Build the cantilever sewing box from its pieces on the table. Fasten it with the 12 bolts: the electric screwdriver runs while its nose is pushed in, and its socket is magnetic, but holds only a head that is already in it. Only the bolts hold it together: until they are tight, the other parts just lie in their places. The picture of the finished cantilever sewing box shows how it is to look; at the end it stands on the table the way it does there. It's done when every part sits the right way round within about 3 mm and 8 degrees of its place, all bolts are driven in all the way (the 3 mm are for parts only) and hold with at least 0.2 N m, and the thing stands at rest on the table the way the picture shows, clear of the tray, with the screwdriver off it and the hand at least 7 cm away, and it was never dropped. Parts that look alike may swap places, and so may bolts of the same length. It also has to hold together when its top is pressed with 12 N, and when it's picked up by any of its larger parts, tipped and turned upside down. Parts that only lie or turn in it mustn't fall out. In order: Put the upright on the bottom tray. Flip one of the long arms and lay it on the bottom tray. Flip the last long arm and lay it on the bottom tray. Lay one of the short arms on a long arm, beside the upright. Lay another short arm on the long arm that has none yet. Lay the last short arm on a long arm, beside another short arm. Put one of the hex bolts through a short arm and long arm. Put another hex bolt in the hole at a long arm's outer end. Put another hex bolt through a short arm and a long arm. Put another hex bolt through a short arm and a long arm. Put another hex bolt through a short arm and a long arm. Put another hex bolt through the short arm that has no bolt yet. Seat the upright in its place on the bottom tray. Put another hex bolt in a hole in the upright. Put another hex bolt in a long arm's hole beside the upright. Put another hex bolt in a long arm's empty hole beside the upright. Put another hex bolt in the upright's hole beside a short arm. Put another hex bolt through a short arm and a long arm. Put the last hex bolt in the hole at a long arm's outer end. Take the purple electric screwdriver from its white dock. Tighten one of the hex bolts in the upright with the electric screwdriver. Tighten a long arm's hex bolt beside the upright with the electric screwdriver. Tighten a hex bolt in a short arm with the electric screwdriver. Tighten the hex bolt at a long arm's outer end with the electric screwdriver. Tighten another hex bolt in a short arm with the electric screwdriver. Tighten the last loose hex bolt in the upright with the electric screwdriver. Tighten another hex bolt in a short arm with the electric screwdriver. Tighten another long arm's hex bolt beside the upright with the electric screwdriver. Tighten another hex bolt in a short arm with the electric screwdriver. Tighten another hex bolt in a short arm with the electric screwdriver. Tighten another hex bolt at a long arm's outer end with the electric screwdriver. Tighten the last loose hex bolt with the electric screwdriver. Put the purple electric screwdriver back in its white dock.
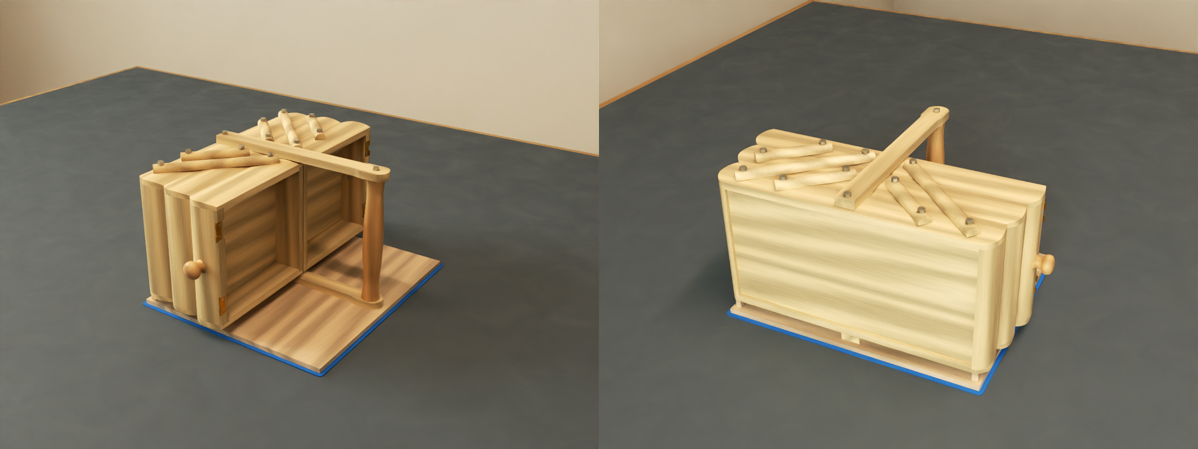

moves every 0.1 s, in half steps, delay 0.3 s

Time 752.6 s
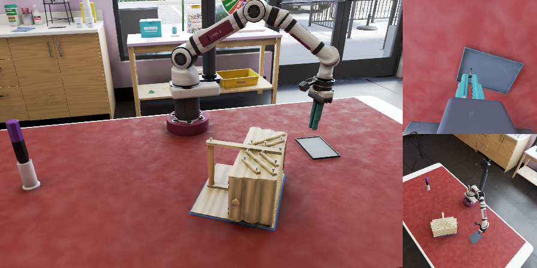C527 R594627511491600497535500406006

R441452425462474540500
R441454425462478542500
R441454423462480546500
R441454423462482548500
R441456423462486548500
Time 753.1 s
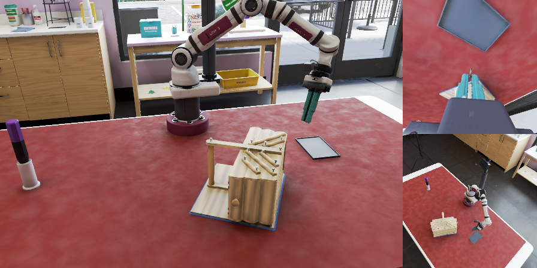C527 R580613493468586461561487422006

R443458422462488548500
R442458420462490550500
R441460423464492548500
R443462430468496543500
R451472442474498537500
